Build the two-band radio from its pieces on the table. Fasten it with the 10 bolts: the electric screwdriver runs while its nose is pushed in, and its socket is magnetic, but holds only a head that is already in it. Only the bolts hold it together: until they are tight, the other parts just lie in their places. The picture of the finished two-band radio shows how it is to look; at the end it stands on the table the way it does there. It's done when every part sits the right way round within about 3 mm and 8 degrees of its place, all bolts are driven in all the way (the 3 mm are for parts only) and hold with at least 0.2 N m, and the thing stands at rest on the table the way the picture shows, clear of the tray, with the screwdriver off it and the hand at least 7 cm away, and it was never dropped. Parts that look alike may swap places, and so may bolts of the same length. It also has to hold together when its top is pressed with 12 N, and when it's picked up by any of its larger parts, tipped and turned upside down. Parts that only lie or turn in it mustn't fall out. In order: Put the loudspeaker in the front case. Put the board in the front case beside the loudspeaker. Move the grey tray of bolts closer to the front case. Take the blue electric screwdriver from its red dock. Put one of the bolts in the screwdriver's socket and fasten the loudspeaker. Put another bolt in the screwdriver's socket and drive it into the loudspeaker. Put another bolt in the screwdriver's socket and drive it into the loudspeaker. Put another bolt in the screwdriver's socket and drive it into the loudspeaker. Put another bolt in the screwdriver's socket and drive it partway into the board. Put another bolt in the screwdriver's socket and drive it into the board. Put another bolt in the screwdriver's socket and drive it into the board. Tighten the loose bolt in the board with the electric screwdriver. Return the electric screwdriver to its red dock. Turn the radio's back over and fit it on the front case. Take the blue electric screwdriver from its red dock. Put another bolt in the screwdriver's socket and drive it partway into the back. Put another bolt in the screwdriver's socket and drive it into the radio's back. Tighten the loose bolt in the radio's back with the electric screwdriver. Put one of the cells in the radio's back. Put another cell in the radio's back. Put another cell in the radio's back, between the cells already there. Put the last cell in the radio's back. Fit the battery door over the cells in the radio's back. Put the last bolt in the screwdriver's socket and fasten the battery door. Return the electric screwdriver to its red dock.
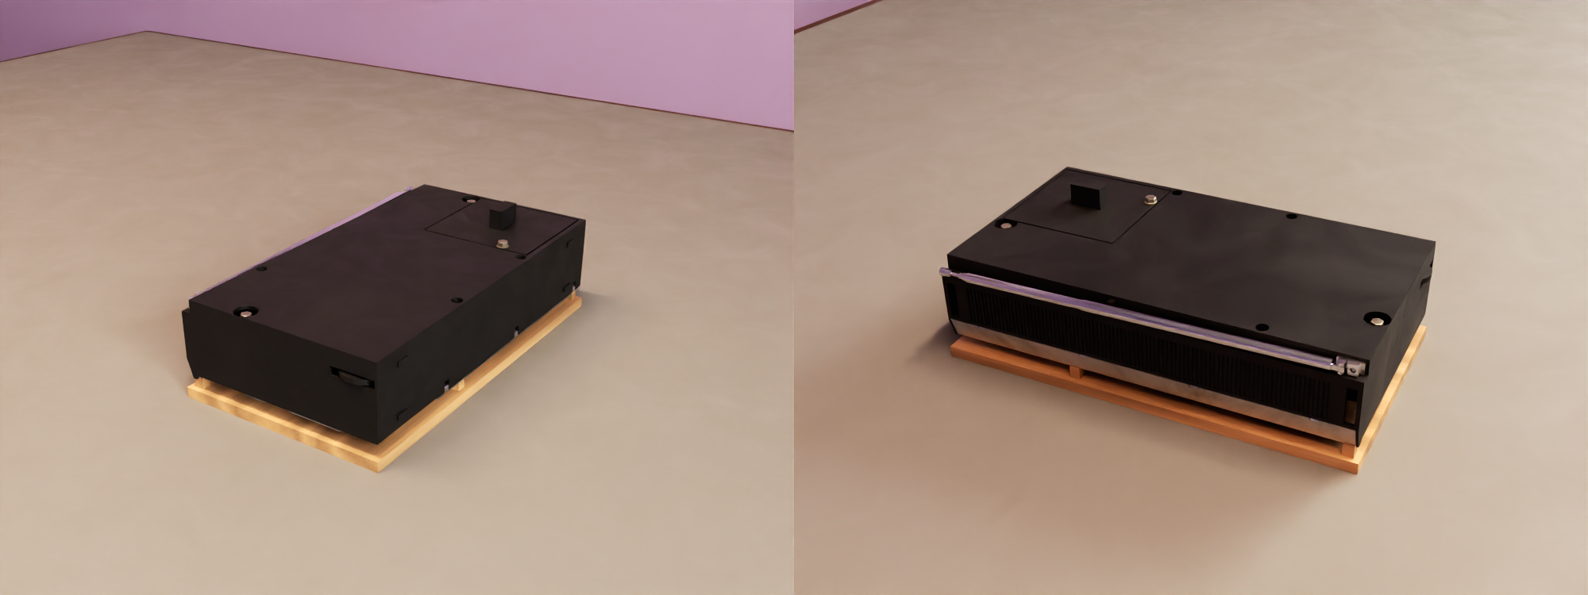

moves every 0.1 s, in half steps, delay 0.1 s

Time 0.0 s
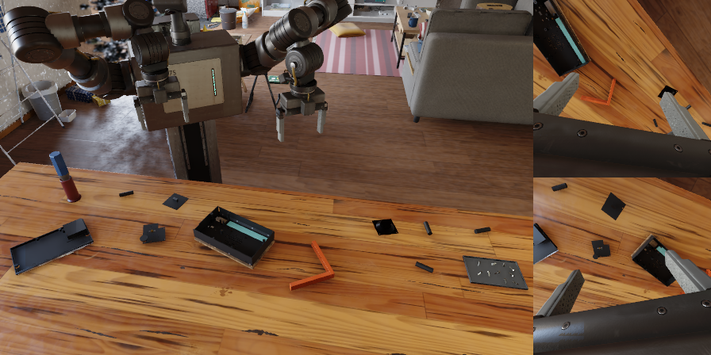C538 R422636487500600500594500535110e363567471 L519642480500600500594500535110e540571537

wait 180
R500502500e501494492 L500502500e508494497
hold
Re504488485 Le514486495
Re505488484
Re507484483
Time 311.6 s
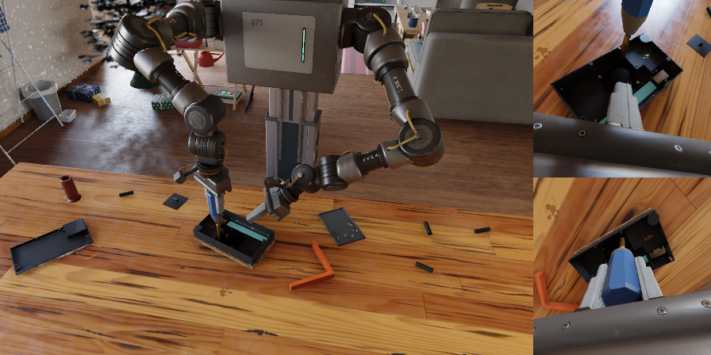C538 R458682449500600500433500575034e419574476 L480699453422561488485500599000e591629448

R497498500
hold
hold
R501498502
hold
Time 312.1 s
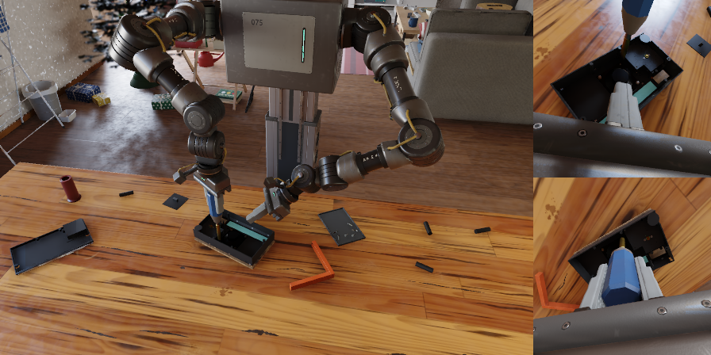C538 R458682449500600500433500575034e418574477 L480699453422561488485500599000e591629448

hold
hold
hold
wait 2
R498500501
hold
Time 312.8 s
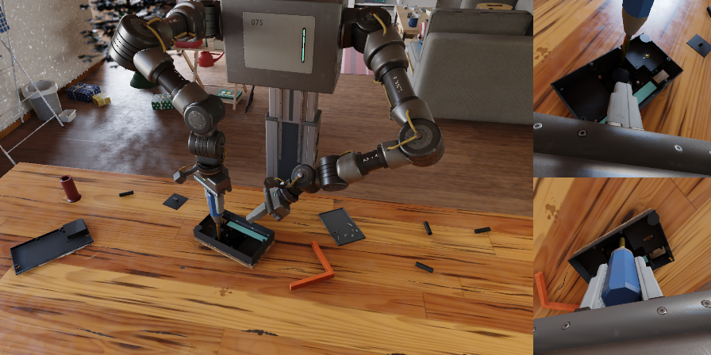C538 R458682449500600500433500575034e418574476 L480699453422561488485500599000e591629448

R500500503
R501500502
R498500501
R499500498
hold
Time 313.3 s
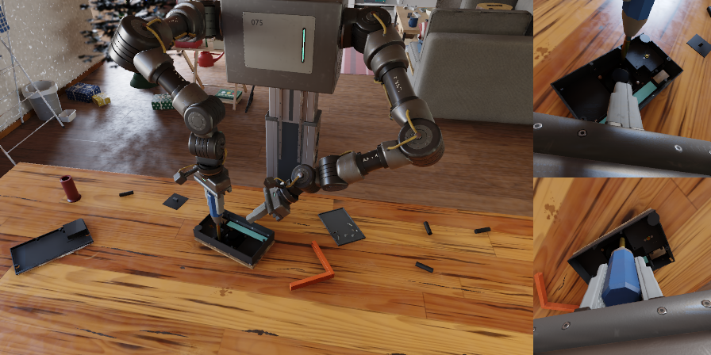C538 R458683449500600500433500575034e418575476 L480699453422561488485500599000e591629448

hold
R500500500
R500504500
R500508500
R500510500
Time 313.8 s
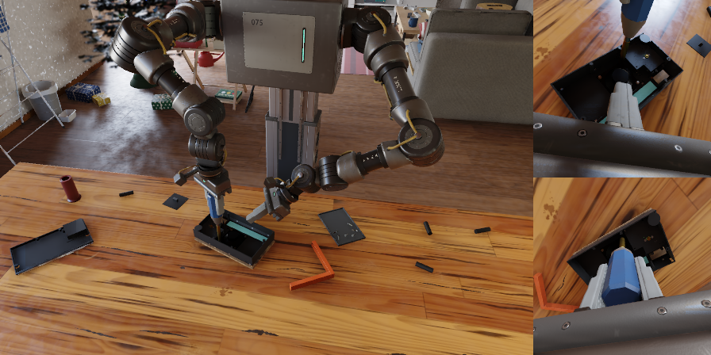C538 R458684449500600500433500575034e418575476 L480699453422561488485500599000e591629448

R498514501
hold
hold
R500508500
hold
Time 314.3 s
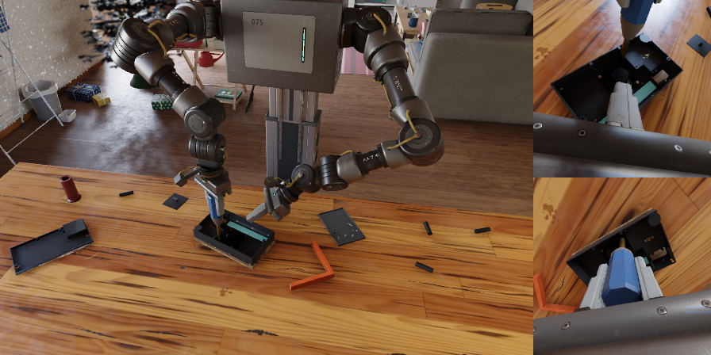C538 R458685449500600500433500574034e418576476 L480699453422561488485500599000e591629448

hold
R500508500
hold
hold
hold
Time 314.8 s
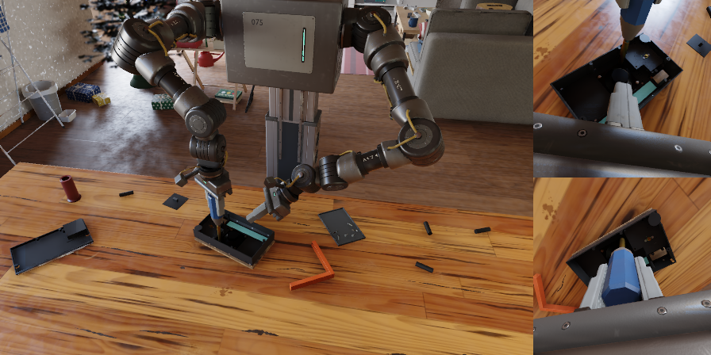C538 R458685449499600500433500575034e419577476 L480699453422561488485500599000e591629448

R499508498
hold
hold
R500508500
hold
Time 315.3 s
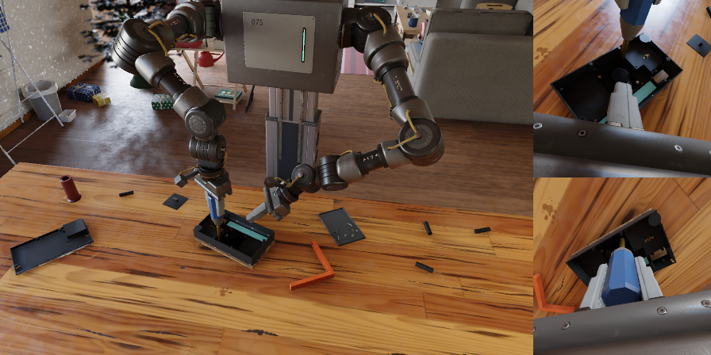C538 R458685449500600500433500574034e419577476 L480699453422561488485500599000e591629448

hold
R499508498
hold
hold
R500508500
